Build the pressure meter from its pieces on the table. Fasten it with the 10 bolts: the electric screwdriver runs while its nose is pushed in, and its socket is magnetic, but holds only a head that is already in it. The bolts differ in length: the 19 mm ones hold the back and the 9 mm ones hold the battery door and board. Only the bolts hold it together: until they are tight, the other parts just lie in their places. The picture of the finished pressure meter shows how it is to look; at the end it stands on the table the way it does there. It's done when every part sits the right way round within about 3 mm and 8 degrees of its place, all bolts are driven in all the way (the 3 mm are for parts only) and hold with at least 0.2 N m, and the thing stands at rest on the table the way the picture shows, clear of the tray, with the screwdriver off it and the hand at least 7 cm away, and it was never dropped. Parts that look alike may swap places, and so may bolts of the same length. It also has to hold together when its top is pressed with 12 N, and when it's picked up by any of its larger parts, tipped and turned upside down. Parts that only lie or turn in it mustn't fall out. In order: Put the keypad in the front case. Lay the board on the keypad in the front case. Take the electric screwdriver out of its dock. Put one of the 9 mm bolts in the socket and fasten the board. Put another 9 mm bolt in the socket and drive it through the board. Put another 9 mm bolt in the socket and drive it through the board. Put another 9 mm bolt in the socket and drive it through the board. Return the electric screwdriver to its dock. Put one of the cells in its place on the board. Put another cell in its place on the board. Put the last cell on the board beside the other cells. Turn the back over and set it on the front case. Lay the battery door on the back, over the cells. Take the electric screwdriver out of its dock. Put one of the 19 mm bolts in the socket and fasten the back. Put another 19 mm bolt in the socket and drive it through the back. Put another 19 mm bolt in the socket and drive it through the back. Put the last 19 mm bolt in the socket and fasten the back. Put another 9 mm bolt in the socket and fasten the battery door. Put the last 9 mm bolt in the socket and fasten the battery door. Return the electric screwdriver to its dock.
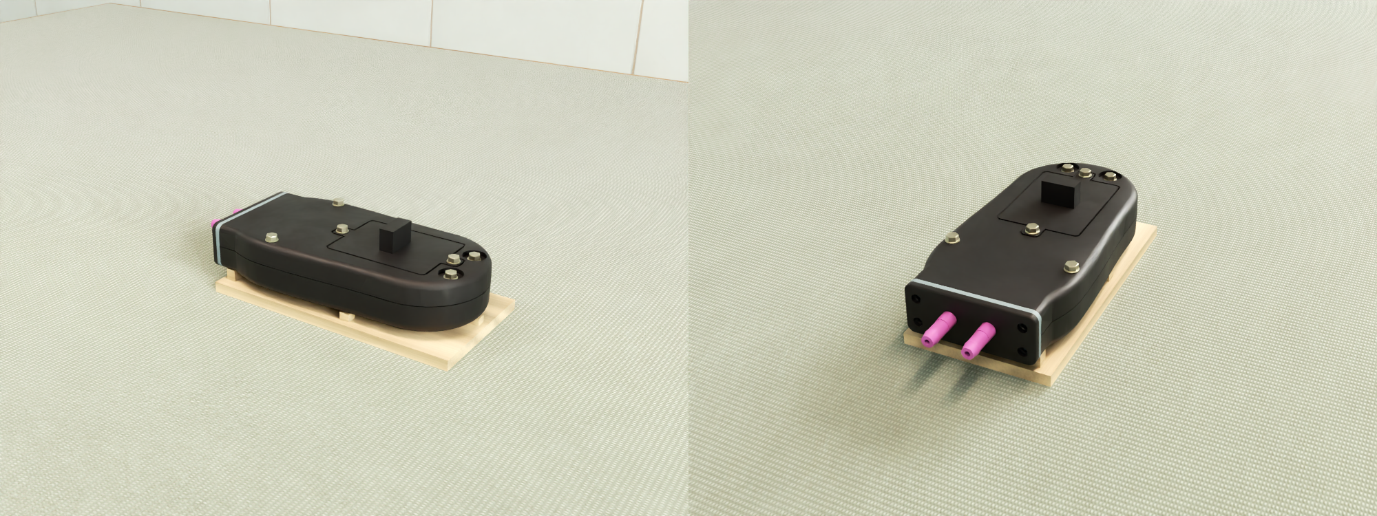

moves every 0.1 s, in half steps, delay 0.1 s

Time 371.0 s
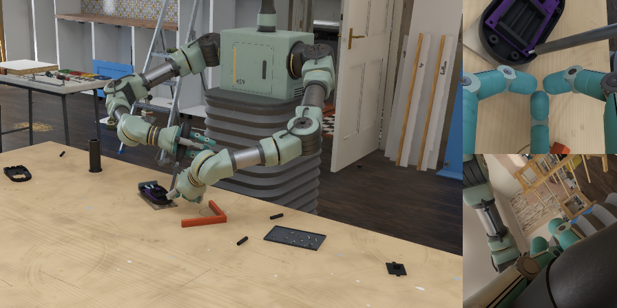C517 R484633695598516486506539592027t500527635i512512655m483509656e406608769 L465664677463559572498422563007t500512633i510494633m490494633e552610654

Rt502509493m499497500
Rt502509493i500496500
Rt502510491m503494499
Rt502510491
Rt502510491i499496500
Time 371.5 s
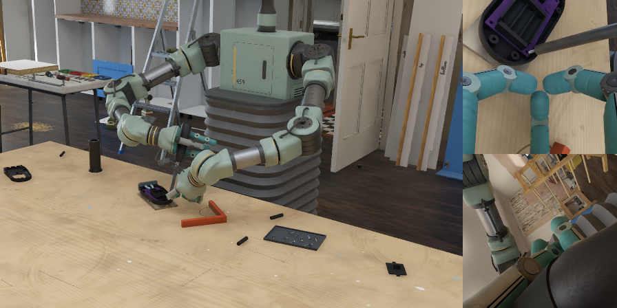C517 R484633695598516486506539592028t500526636i514513656m482510657e406608769 L465664677463559572498422563007t500512633i510494633m490494633e552610654

Rt502510492i498495499m504493498
Rt502510492
Rt502510491
Rt502510491m502494498
Rt502510491
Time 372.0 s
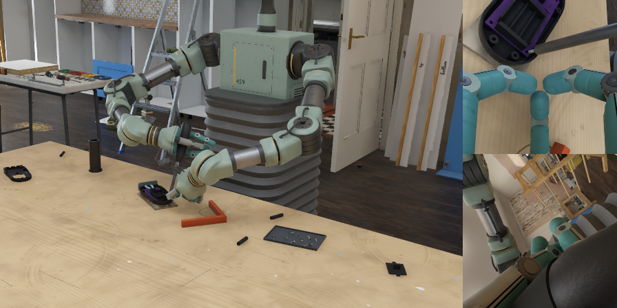C517 R484633695598516486506539592023t500527635i512512655m487506654e406608769 L465664677463559572498422563007t500512633i510494633m490494633e552610654

Rt502509492
Rt502509492
Rt502509493
Rt502508493m498497500
Rt502509492
Rt502510491
Rt502509492
Rt502508493
Rt502508493i500495499m498497500
Rt502508493
Rt502508493
Rt502508493
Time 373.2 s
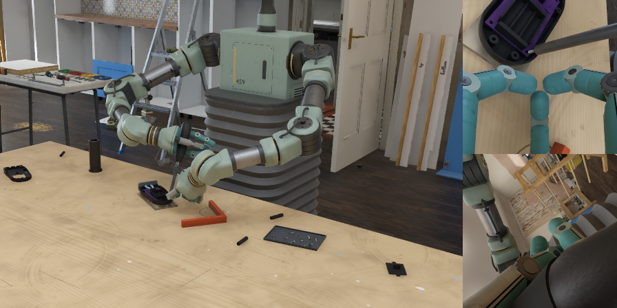C517 R484633695598516486506539592023t500527635i512511655m486507655e406608769 L465664677463559572498422563007t500512633i510494633m490494633e552610654

Rt502508493i499496499
Rt502508493m499497501
R502498502t502508493
R502504502501502504500t502508493i499496500
R502508502501502506500t502508493m499496500
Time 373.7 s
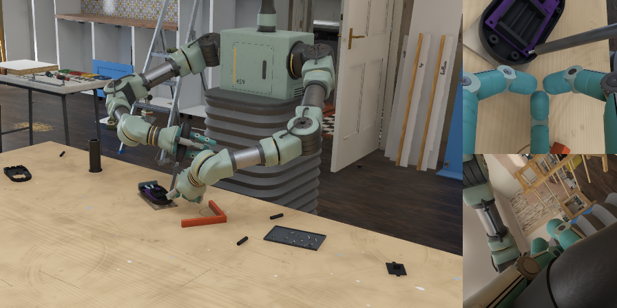C517 R484633695598516486506539592025t500527635i511511654m482510656e406608769 L465664677463559572498422563007t500512633i510494633m490494633e552610654

R502508502t502509493i500497500m501495499
R503506504t502509493i502498501m503494499
Rt502509492i503498501m504493498
R503502506t502510490
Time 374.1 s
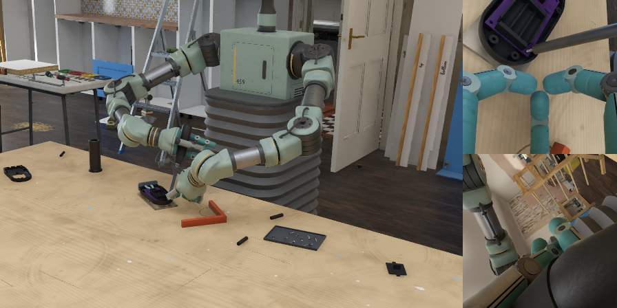C517 R484635695597518486507539592026t500524638i515514656m483509656e406608769 L465664677463559572498422563007t500512633i510494633m490494633e552610654

Rt502510491i501497500m501494499
R501500506t502510492i499496499m501495499
R501500506t502509493
Rt502509492m501496499
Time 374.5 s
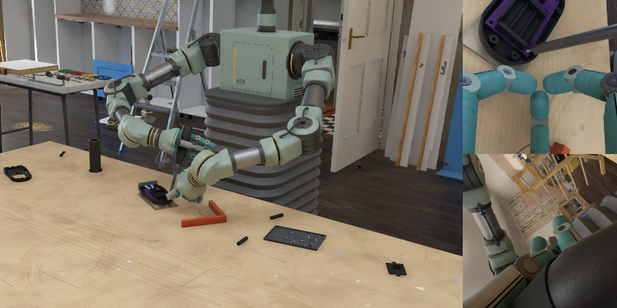C517 R484635696597518486507539592025t500525637i515514656m485507655e406609770 L465664677463559572498422563007t500512633i510494633m490494633e552610654

R501498506t502510491i498494499m500496499
R500496502502500500500t502510491i500496499
R495490493509500496500t502509492i499495499
R488484480518500490500t502509493i501496499
R481478467526500487500t502509493i502496499
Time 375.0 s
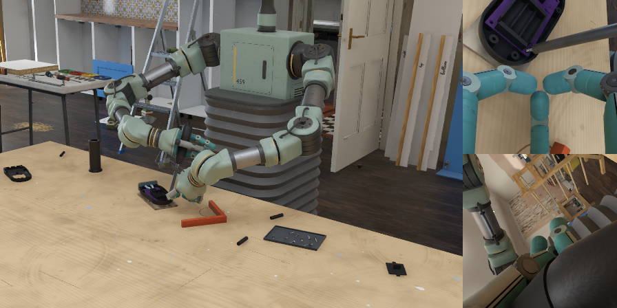C517 R484635695598517486507537593024t500527635i512513656m486507655e406609769 L465664678463559572498422563007t500512633i510494633m490494633e552610654

R477474458531500484500t502510491i502496499
R475474454533500481500t502510491i502496499
R475478454533500481500t502510491i503496498
R475482456529502482500t502509492i504497499
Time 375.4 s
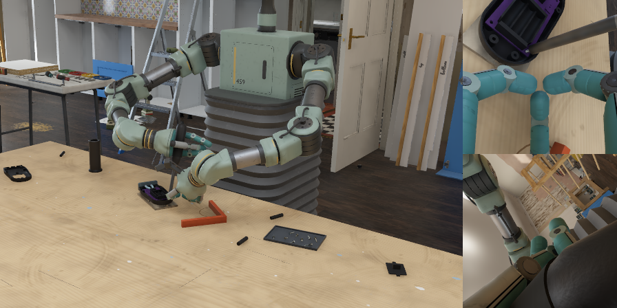C517 R480632688599508489510519598024t500526635i513513656m486507655e409608762 L465664677463559572498422563007t500512633i510494633m490494633e552610654

R478484461526500485500t502510492i506498499
R481488467522500488500t502509492i505499499
R485492474518500490500t502509492i507501500
Rt502509492i502498500
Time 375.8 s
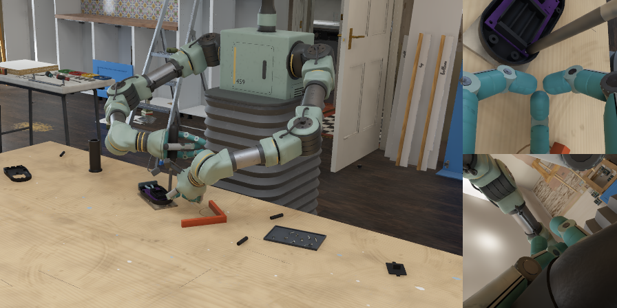C517 R477630683599503489510506599025t500527635i515512654m486507655e412608756 L465664678463559572498422563007t500512633i510494633m490494633e552610654

Rt502509493
Rt502508493i499497500
R500498502t502509492i499497500
Rt502509491i499497500
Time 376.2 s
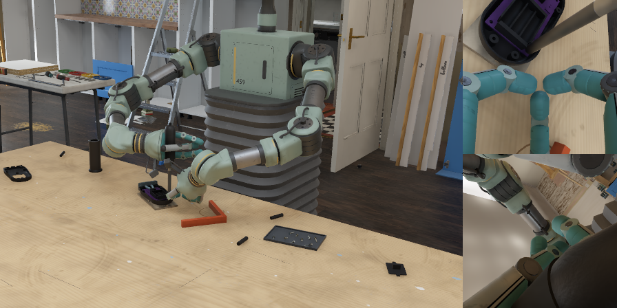C517 R476629681599502489511502599025t500526635i515513654m486507655e413608755 L465664677463559572498422563007t500512633i510494633m490494633e552610654

Rt502509492i499497501
Rt502509492i499497501
Rt502508493i498497500
R500496502t502509493m500497500
R500492502t502508493m500498500
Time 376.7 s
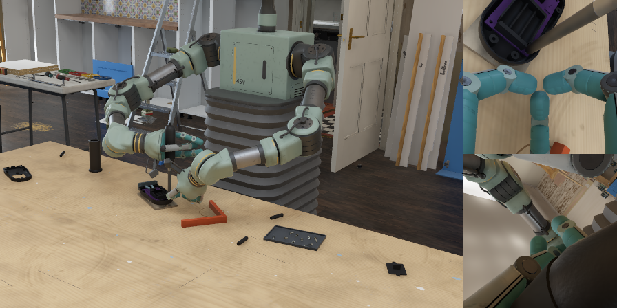C517 R476629681599501489511502599025t500526636i514513655m485507655e413608755 L465664677463559572498422563007t500512633i510494633m490494633e552610654

R500490502t502509492i498496499m499498500
R502486502t502509492i498496499
R511486514491500506500t502509492i498496499
R521492533478500514500t502508493i498496499e480490524
R532502551465500521500t502508493i498496500
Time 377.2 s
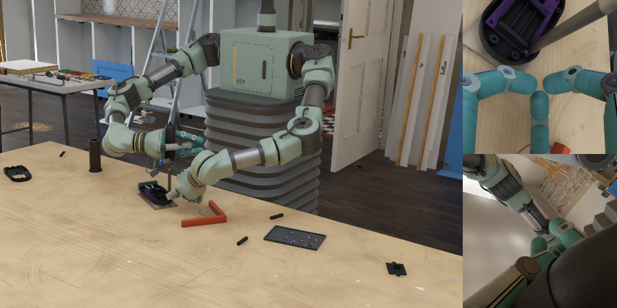C517 R476628683599503489511505599025t500527635i512512654m484508655e411607757 L465664677463559572498422563007t500512633i510494633m490494633e552610654

R537512562458500527500t502508493
R541522563455500529500t502508493i498496500
R539528562453500530500t502508493i499496500
R530522547464500523500t502508493
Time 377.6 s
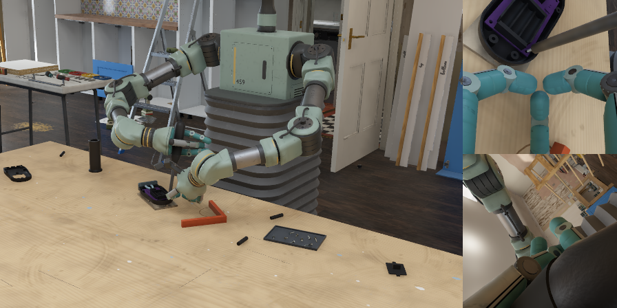C517 R482632691598513487509529595026t500527635i514513656m484508655e407607766 L465664678463559572498422563007t500512633i510494633m490494633e552610654

R518514531476500515500t502508493
Rt502508493
Rt502508493
Rt502508493i496495499
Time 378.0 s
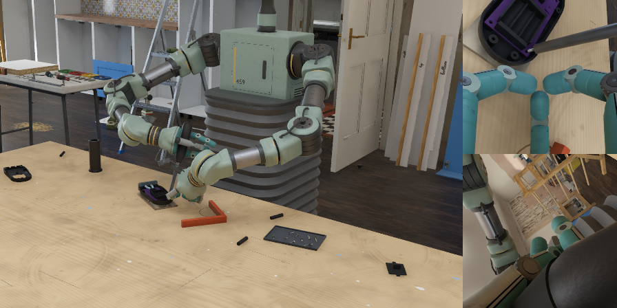C517 R484634695597517485507539592027t500527635i515514656m484508655e406608769 L465664677463559572498422563007t500512633i510494633m490494633e552610654

R502496502t502508493m501497500
Rt502508493i496494498
Rt502508493i494493498m501497500
Rt502509493i496494498m500497500
Rt502508493m502496499
Rt502510491i499495499m504494498
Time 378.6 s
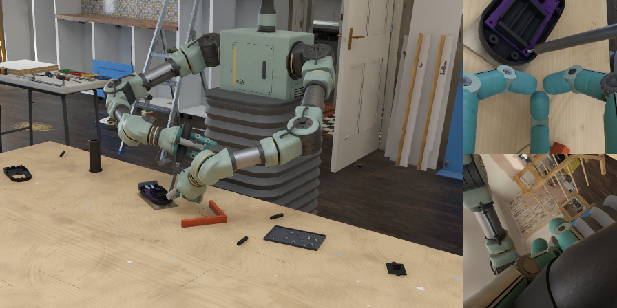C517 R484634695597518485507539592025t500526636i511512655m483510656e406608769 L465664678463559572498422563007t500512633i510494633m490494633e552610654

Rt502510491
Rt502509492m500496499
Rt502509493m500496500
Rt502509492i500496500m499496500
Rt502509492
Rt502509491i500496500m500495500
Rt502509492
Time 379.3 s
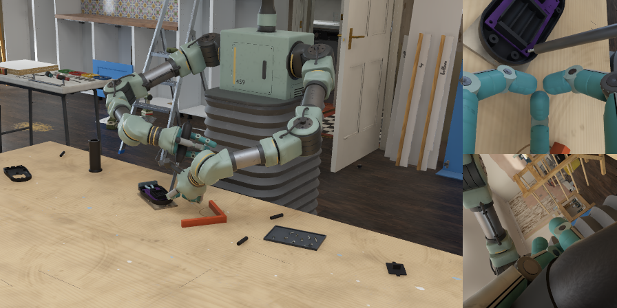C517 R484634695597518485507539592026t500527635i513512656m484509656e406608769 L465664677463559572498422563007t500512633i510494633m490494633e552610654

Rt502509493i499496499
Rt502508493m502494499
Rt502509492
Rt502509492
Rt502509493i499496500m503494498
Rt502508493m503493498
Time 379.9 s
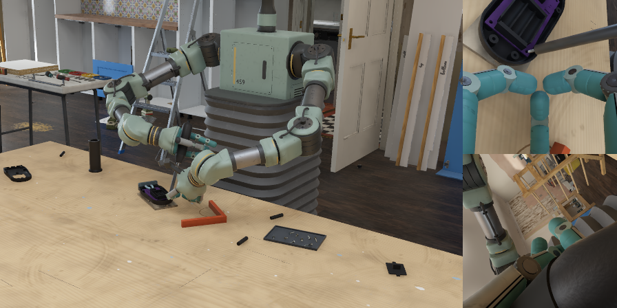C517 R484634695597518485507539592025t500526636i513512655m485508656e406608769 L465664677463559572498422563007t500512633i510494633m490494633e552610654

Rt502509492m501494498
Rt502510491
Rt502509492i499496499m498496500
Rt502509492m500496499
Rt502509492i499496499m500496500
Rt502508493m499497500
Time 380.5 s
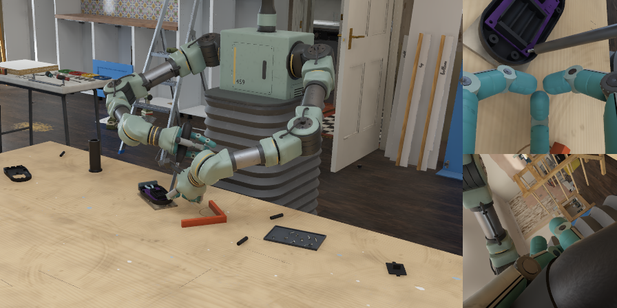C517 R484634695597518485507539592024t500527634i512512655m486507655e406608769 L465664677463559572498422563007t500512633i510494633m490494633e552610654

Rt502508493m499497500
Rt502508493i499496500m498497500
Rt502508493m498498500
Rt502508493
Rt502508493i499496499
Rt502508493
Rt502508493
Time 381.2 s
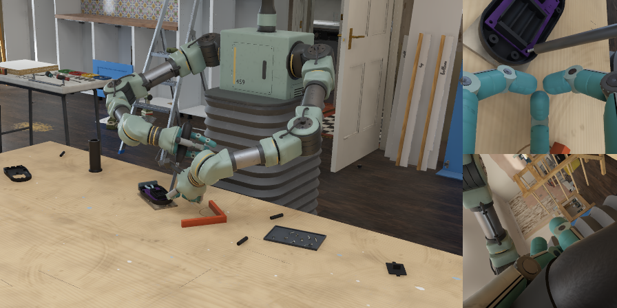C517 R484634695597518485507539592025t500527634i512512655m484508655e406608769 L465664677463559572498422563007t500512633i510494633m490494633e552610654

Rt502508493
Rt502508493
Rt502508493
Rt502508493i499497500
Rt502508493
Rt502508493m500497500
Rt502508493
Rt502508493
Rt502508493i499495499
Rt502508493
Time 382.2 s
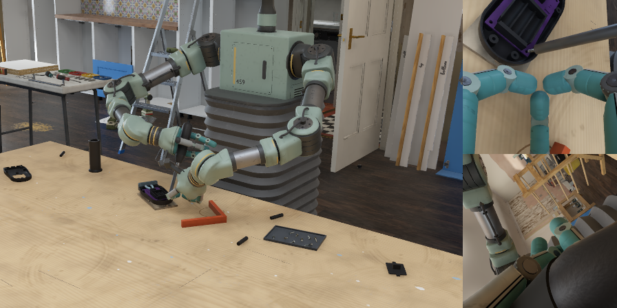C517 R484634695597518485507539592026t500527634i512513655m484509656e406608769 L465664677463559572498422563007t500512633i510494633m490494633e552610654

Rt502508493m501496499
Rt502508493
Rt502508493m501496499
Rt502508493
Rt502508493
Rt502508493i501496500
Rt502508493
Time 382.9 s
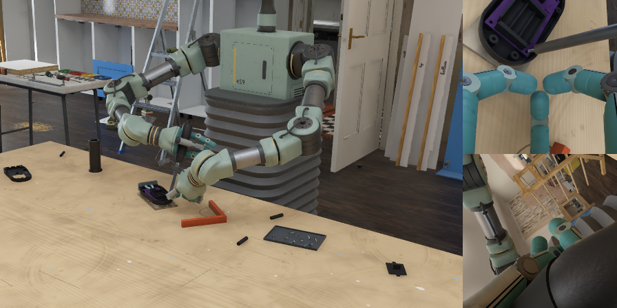C517 R484634695597518485507539592026t500527634i513512655m485508655e406608769 L465664677463559572498422563007t500512633i510494633m490494633e552610654

Rt502508493
Rt502508493
Rt502508493m499497500
Rt502508493
Rt502508493
Rt502508493
Rt502508493
Rt502508493
Rt502508493
Rt502508493i499497500
Rt502508493m500496500
Rt502508493
Rt502508493i500496500
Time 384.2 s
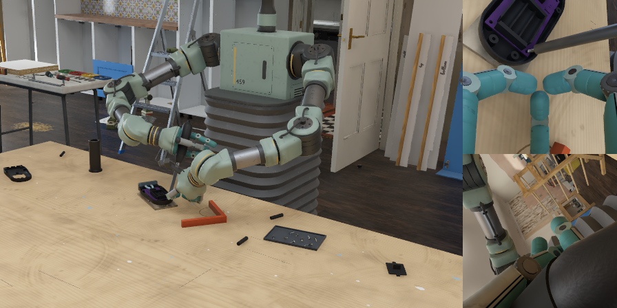C517 R484634695597518485507539592028t500527635i514514656m483509656e406608769 L465664677463559572498422563007t500512633i510494633m490494633e552610654

Rt502508493i498495499
Rt502508493
Rt502508493m502494499
Rt502508493i499495499
Rt502508493i499495499m503494498
Rt502508493m505493498
Rt502508493m503494498
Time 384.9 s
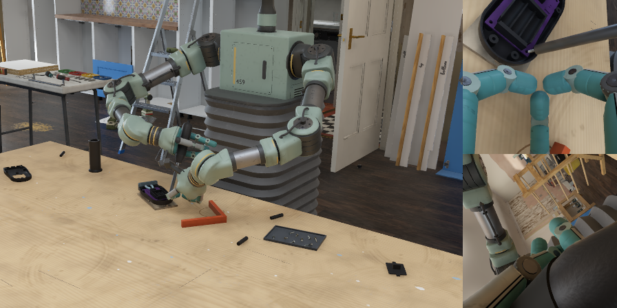C517 R484634695597518485507539592024t500527635i512512655m486507655e406608769 L465664677463559572498422563007t500512633i510494633m490494633e552610654

Rt502508493m499496499
Rt502508493
Rt502508493
Rt502508493i501496500m499496500
Rt502508493m500496500
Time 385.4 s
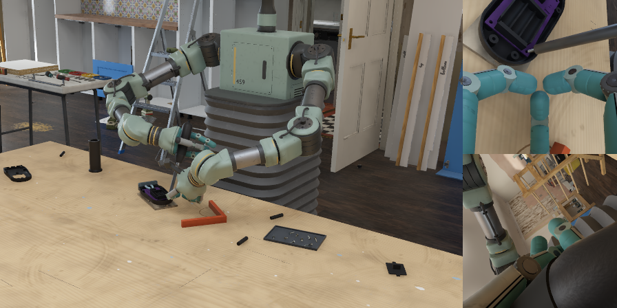C517 R484634695597518485507539592025t500527635i513512655m485507655e406608769 L465664677463559572498422563007t500512633i510494633m490494633e552610654

Rt502508493m500496500
Rt502508493m499497500
Rt502508493i500496500
Rt502508493
Rt502508493
Rt502508493
R500500502t502508493
R500502502t502508493i499496499
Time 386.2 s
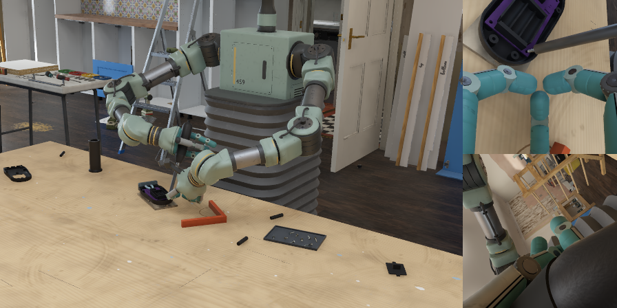C517 R484634695597518485507539592027t500527635i514513656m485508656e406608769 L465664677463559572498422563007t500512633i510494633m490494633e552610654

R500504502t502508493
R501504504t502508493i498496499
Rt502508493
R501502504t502508493
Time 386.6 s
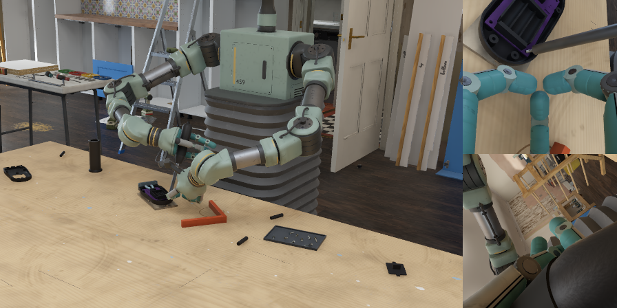C517 R484635695597517486507539592026t500527635i513512655m485508656e406609769 L465664677463559572498422563007t500512633i510494633m490494633e552610654

Rt502508493
R501500504t502508493m500496499
R501498506t502508493
R501498506t502508493i500496500
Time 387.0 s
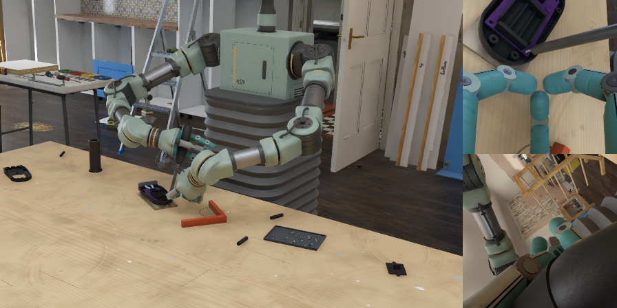C517 R484636695597518485507539592025t500527635i512512655m485508655e406609770 L465664677463559572498422563007t500512633i510494633m490494633e552610654

R501498506t502508493
R500496502502500502500t502508493m500496500
R496490491509500496500t502508493
R489482478518500490500t502508493m499496500
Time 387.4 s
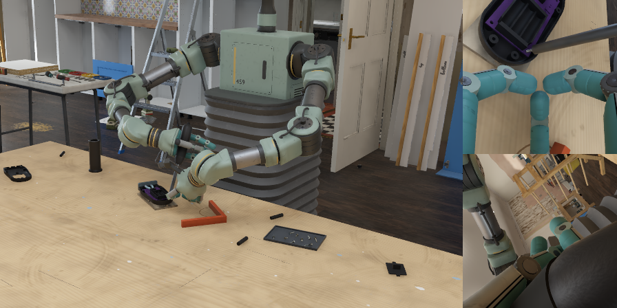C517 R484636696597518486507539592026t500527635i513513656m485508655e406609770 L465664677463559572498422563007t500512633i510494633m490494633e552610654

R481476467528500484500t502508493
R476474460531500484500t502508493
R473474456533500481500t502508493
R473476456533500481500t502508493m500496499e520490447
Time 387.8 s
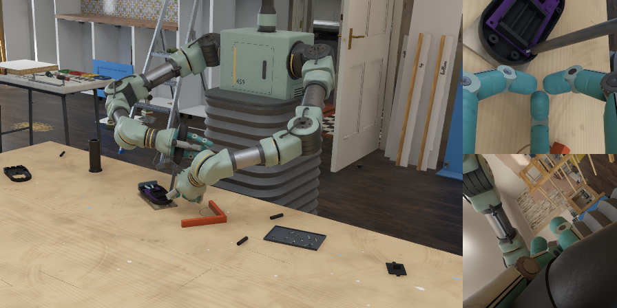C517 R481633691599512488509526596026t500527635i513513656m484508656e408608764 L465664677463559572498422563007t500512633i510494633m490494633e552610654

R473478458531500482500t502508493i498495499
R476484462528500484500t502508493
R481488467522502489500t502508493
R485490474517502493500t502508493m500496500
